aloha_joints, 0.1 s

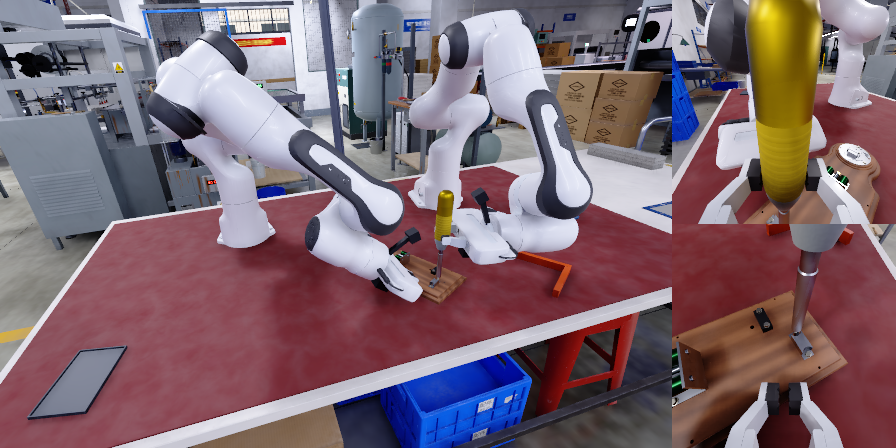R joints -18 53 53 123 83 12 23, 495 10 37, 0 81 -59, 100 0 0, 8. L joints 22 37 -15 121 90 102 22, 510 81 145, -26 -96 4, -97 26 0, 33. Camera 1099 -320 519, -87 22 -44, 28 96 -6
[0.384, 0.651, -0.256, 2.114, 1.569, 1.784, 0.388, 0.42, -0.307, 0.928, 0.925, 2.139, 1.451, 0.205, 0.407, 0.09]

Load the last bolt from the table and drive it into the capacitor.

[0.384, 0.652, -0.256, 2.115, 1.569, 1.785, 0.386, 0.00, -0.307, 0.928, 0.925, 2.139, 1.451, 0.205, 0.407, 0.10]
